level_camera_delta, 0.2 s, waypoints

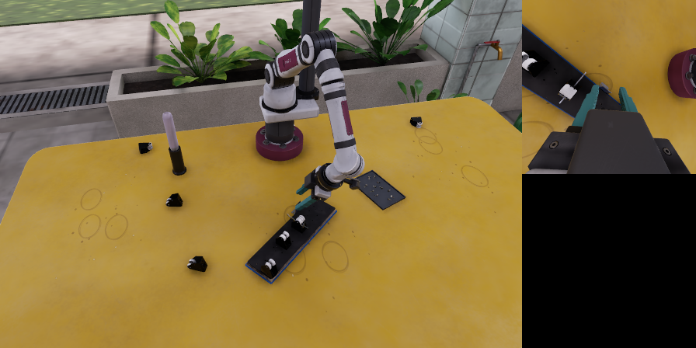R 96 795 751, -41 85 33, 11 -31 94, 38. Camera 860, -2 68 73, 100 2 0

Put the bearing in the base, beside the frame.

R498500500499471475494
